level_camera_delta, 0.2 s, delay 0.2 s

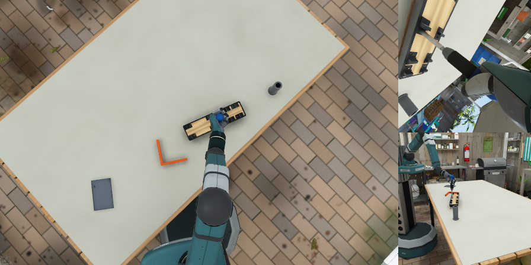R 137 1177 225, 72 29 63, -69 25 68, 0, tips 36 63 103, 20 35 71, 5 36 69. Base. Camera 1386, 1 99 11, 100 -1 0

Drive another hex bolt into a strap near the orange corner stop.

R502496497502501502500t498502499i502511488m501509485 B500500500
